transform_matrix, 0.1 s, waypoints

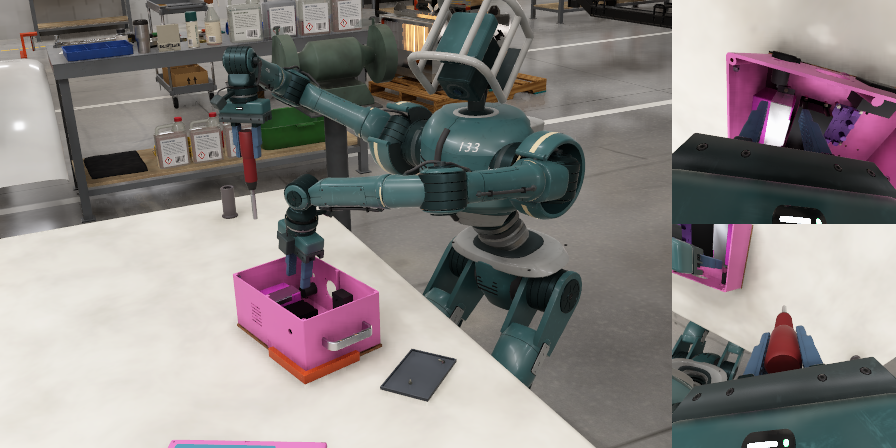R 419 -341 328, 1 2 -100, 50 -87 -1, 34. L 466 -118 104, -1 -21 -98, 7 98 -21, 45. Base. Camera 1348 1114 833, -58 -72 -38, -76 64 -5
right matrix: 0.869 0.495 0.014 0.419 0.495 -0.869 0.018 -0.341 0.021 -0.009 -1.000 0.328; gripper: 0.034
left matrix: -0.997 0.070 -0.014 0.466 0.071 0.976 -0.205 -0.118 -0.001 -0.206 -0.979 0.104; gripper: 0.045
base: 0.000 0.000 0.000

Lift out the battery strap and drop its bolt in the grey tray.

right matrix: 0.865 0.501 0.024 0.420 0.500 -0.866 0.014 -0.340 0.028 0.000 -1.000 0.329; gripper: 0.000
left matrix: -0.998 0.057 -0.008 0.515 0.058 0.982 -0.177 -0.127 -0.003 -0.178 -0.984 0.104; gripper: 0.048
